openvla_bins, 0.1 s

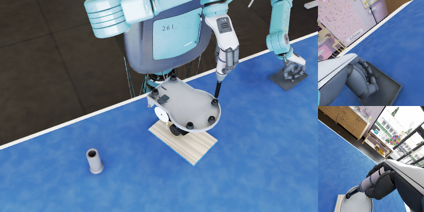R 183 -121 884, 3 65 76, 27 73 -63, 27, tips 8 28 124, 25 68 125, 7 71 125. L 570 -118 1341, 5 75 66, -95 23 -19, 4, tips 18 -33 106, 19 -61 107, 6 -44 74. Base. Camera 980, 0 -63 -78

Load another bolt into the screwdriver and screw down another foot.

128 128 128 128 128 128 32 128 128 128 128 128 128 128 128 128 128 129 129 128 128 128 9 128 128 128 128 128 128 128 128 128 128 128 128
